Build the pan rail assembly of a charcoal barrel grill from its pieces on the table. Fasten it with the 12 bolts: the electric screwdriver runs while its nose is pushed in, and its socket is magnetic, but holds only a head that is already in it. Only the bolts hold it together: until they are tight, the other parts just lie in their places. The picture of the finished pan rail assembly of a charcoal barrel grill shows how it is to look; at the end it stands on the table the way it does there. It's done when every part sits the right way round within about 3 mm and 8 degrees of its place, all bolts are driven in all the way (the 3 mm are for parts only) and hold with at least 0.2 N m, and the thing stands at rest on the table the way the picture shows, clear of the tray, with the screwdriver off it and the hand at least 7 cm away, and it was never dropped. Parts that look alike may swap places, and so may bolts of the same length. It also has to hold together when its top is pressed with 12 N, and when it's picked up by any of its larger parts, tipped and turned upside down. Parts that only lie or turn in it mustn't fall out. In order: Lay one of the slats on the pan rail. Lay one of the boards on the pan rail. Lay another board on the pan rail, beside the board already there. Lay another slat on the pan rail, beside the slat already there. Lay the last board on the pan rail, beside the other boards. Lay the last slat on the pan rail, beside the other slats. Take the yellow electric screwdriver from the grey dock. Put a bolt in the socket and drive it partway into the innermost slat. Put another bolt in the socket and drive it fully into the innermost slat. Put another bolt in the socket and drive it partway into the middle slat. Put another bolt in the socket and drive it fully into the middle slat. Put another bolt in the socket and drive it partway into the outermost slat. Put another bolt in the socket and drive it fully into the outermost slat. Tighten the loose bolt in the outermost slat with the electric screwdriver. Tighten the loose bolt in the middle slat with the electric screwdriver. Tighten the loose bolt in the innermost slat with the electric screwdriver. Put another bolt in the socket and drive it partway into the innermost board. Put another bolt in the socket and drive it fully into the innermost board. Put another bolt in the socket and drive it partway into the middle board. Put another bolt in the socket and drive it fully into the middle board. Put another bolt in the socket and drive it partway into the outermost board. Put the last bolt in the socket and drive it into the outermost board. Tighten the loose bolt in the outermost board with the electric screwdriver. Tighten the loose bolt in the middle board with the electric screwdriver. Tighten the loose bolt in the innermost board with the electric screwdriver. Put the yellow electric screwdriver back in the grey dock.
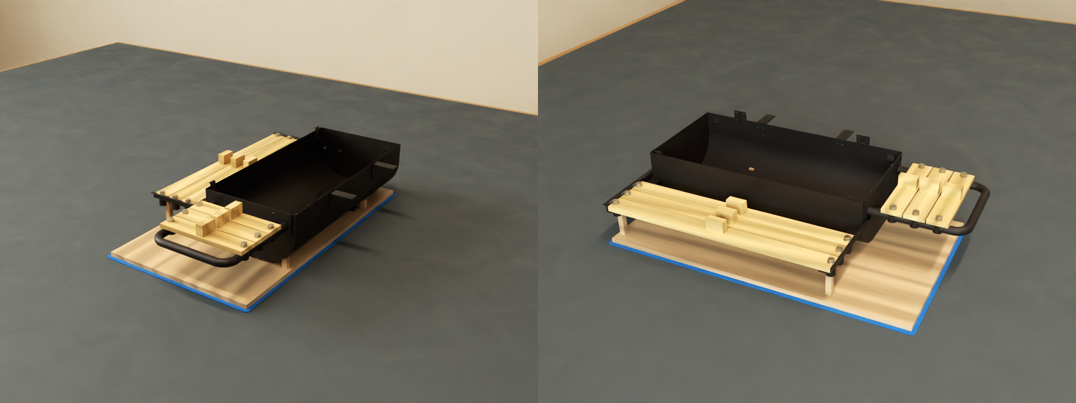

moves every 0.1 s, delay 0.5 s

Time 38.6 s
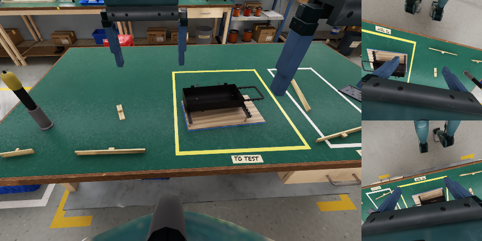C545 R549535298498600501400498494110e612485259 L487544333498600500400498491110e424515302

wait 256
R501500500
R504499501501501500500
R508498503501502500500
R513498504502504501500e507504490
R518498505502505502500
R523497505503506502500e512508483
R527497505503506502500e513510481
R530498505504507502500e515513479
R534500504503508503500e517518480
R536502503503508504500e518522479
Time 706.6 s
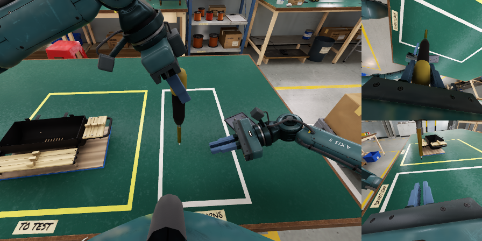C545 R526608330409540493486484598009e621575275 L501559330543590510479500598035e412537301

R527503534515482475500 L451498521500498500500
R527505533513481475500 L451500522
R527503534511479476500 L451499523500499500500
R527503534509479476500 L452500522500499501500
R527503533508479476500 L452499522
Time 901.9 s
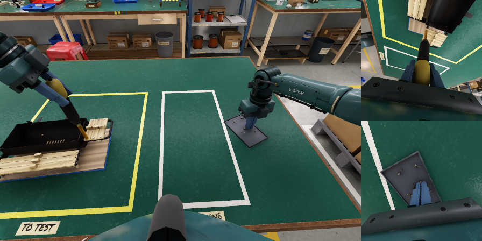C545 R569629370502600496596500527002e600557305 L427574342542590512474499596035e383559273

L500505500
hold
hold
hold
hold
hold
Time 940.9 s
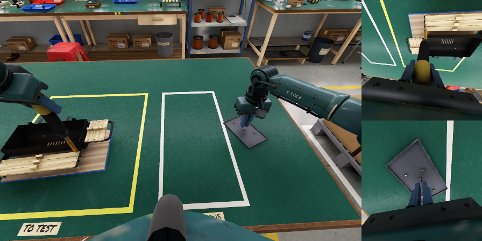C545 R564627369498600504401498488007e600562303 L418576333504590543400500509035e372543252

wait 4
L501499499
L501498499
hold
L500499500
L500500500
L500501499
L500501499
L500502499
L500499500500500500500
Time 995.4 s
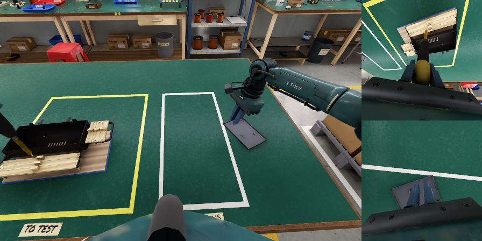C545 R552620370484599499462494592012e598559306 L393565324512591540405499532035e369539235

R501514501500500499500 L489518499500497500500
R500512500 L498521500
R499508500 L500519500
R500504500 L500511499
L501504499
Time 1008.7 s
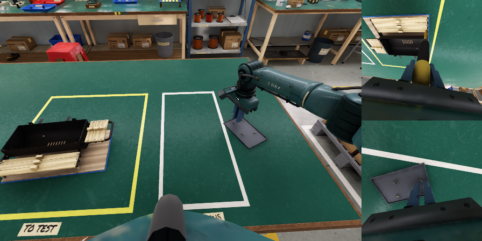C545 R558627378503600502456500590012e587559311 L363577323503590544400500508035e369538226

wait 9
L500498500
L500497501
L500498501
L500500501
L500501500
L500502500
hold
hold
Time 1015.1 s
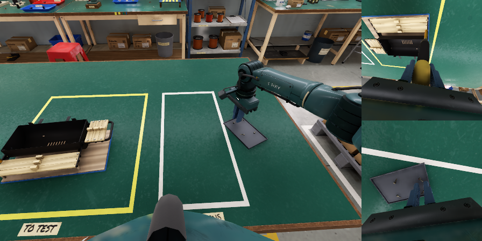C545 R558627378503600502456500590012e587559311 L363578323503590544400500508035e369537226

hold
hold
hold
hold
hold
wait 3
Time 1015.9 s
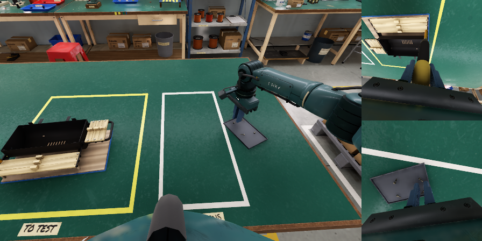C545 R558627378503600502456500590012e587559310 L363579323503589545400500508035e369537225

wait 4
L500499500499500501500
hold
L500501500499500500500
L500504501
L500505502
L500505501
hold
hold
hold
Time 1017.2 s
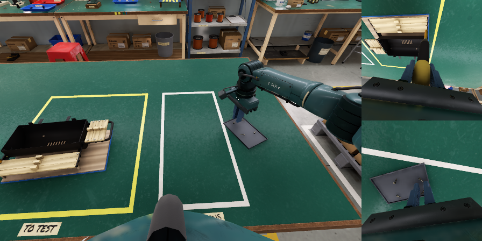C545 R558627378503600502456500590012e587559310 L363579323503590544400500508035e369538226

hold
L500502500
L500500500
L500499500
hold
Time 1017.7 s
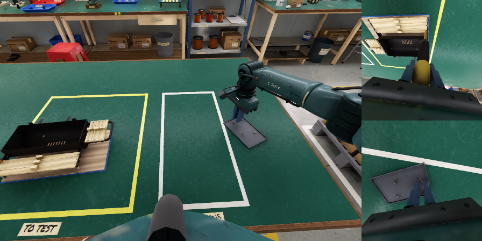C545 R558627378503600502456500590012e587559311 L363579324503590544400500508035e369538227

hold
hold
hold
hold
hold
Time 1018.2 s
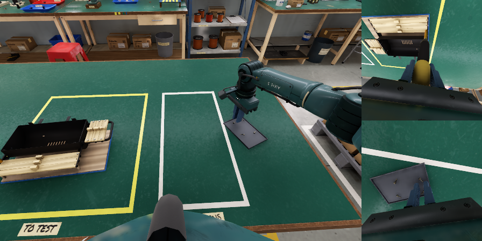C545 R558627378503600502456500590012e587559311 L363579324503590544400500508035e369538227

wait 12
L500501500
L501503500
L501506500
hold
hold
hold
hold
hold
hold
hold
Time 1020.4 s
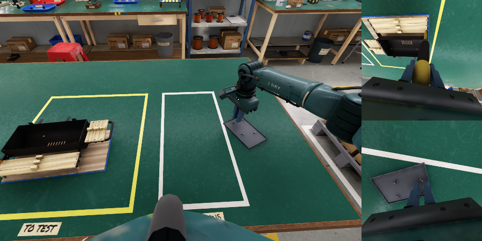C545 R558627378503600502456500590012e587559311 L363579324503590544400499508035e369538226

hold
L500504501
hold
hold
L500504500
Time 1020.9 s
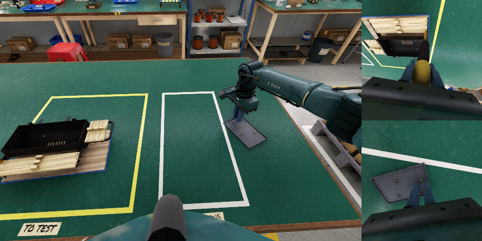C545 R558627378503600502456500590012e587559311 L363579324503590544400499508035e369538226

hold
hold
hold
L500504500
hold
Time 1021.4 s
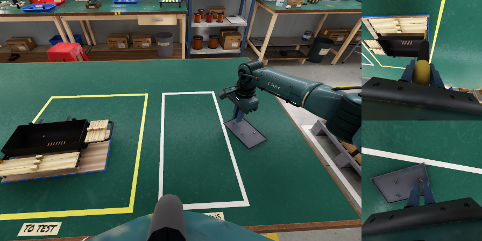C545 R558627378503600502456500590012e587559311 L363580324503590544400499508035e369538227

hold
L501504501
hold
L500504500
L500504500
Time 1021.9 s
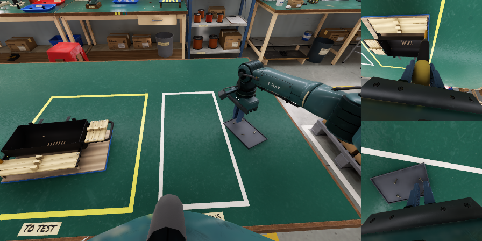C545 R558627378503600502456500590012e587559311 L363580324503590544400499508035e369538226

R499501500501499498500
R499502501503498495500
R499503501504498492500 L500505501
R499503501505498491500
R499503501504497492500
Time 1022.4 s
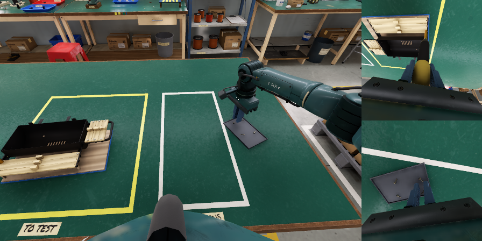C545 R558627378503600502456500590012e587559311 L363580324503590544400499508035e369538226

R499503501503498494500
R499504501502499497500
R499504500 L501504500
R500504499 L501504500
R500500500
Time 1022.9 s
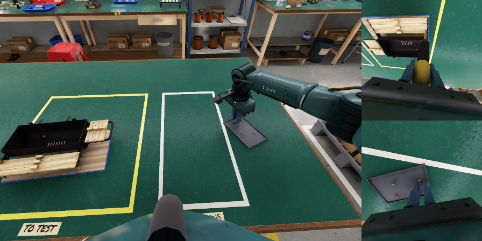C545 R557629378514599509453499588012e587559311 L363580324503590544400499508035e369538227

hold
hold
hold
hold
hold
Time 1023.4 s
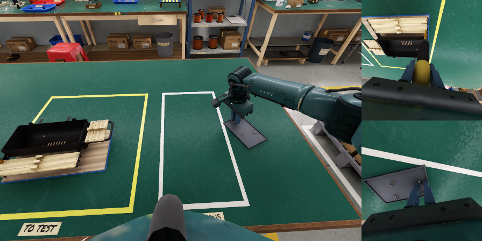C545 R557630379518598511452498588012e586559311 L363580324503590544400499508034e369538227

L500505500
hold
hold
hold
R500501500
R500502499
R500503499
R500504500
R500500500
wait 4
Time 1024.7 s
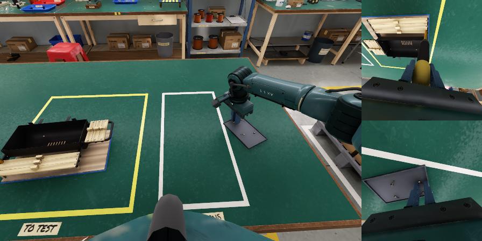C545 R557630379518598512452498588012e586560311 L363581324503590544400499508034e369538226

hold
hold
hold
hold
hold
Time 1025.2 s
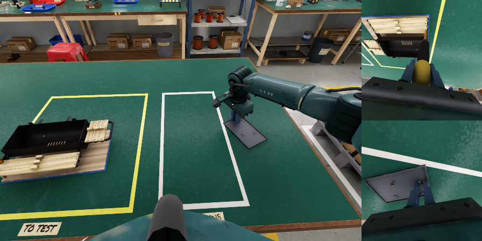C545 R557630379518598511452499588012e586559311 L363581324503590544400499508034e369538226

hold
hold
hold
R500497500500500499500
R500493500
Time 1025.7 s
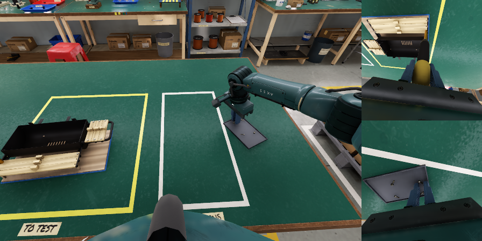C545 R557630379518598511452499588012e586559311 L363581324503590544400499508034e369538226

R501492500
R501493500
hold
hold
hold
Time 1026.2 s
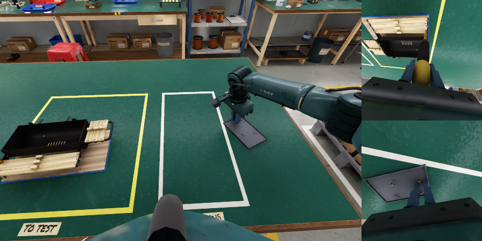C545 R557629378518598511452499588012e586559311 L363581324503590544400499508034e369538226

hold
hold
hold
hold
R499500501
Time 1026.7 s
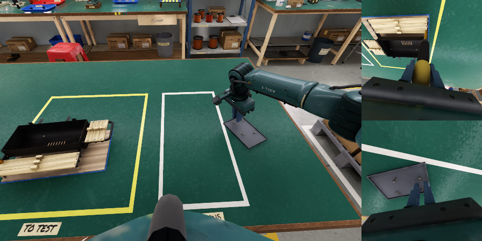C545 R558627378518598511452499588012e587558311 L363581324503590544400499508034e369538226

hold
hold
R500500500
hold
hold
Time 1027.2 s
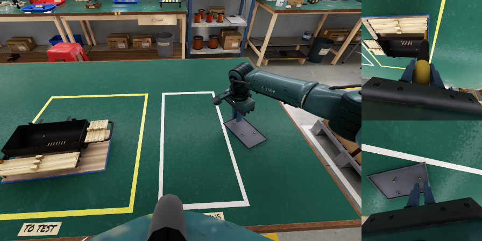C545 R558627378519598511452499588012e587558311 L363581324503590544400499508034e369538226

hold
hold
hold
hold
hold
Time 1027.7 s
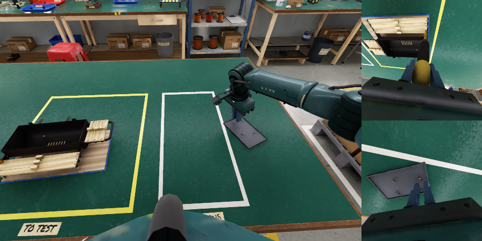C545 R557627379518598511452499588012e587558311 L363581324503590544400499508034e369538226

hold
hold
hold
hold
hold
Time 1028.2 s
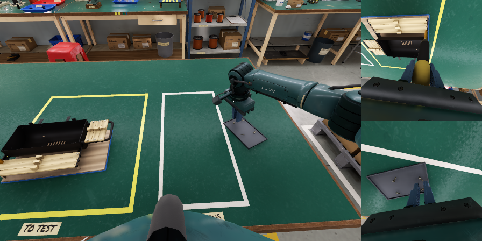C545 R558627379519598511452499588012e587558311 L363581324503590544400499508034e369538226

hold
hold
hold
hold
hold
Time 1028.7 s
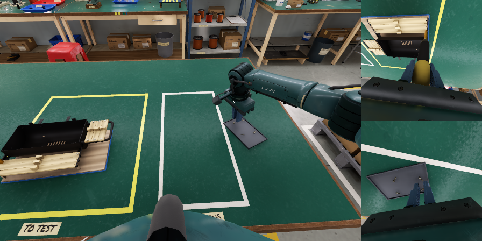C545 R558627379519598511452499588012e587558311 L363581324503590544400499508034e369538226

hold
hold
hold
hold
hold
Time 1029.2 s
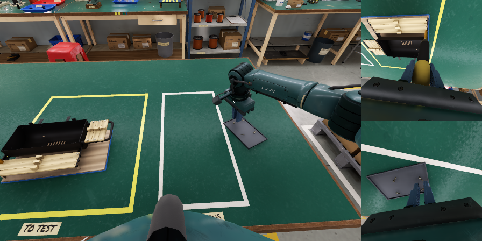C545 R558627379519598511452499588012e587558311 L363581324503590544400499508034e369538226

hold
hold
hold
hold
hold
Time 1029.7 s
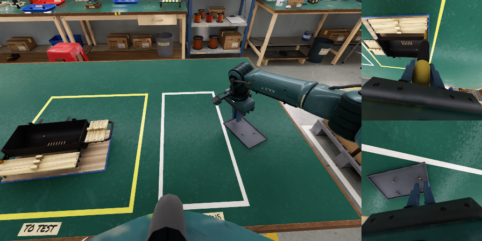C545 R558627379519598511452499588012e587558311 L363581324503590544400499508034e369538226

hold
hold
hold
hold
hold
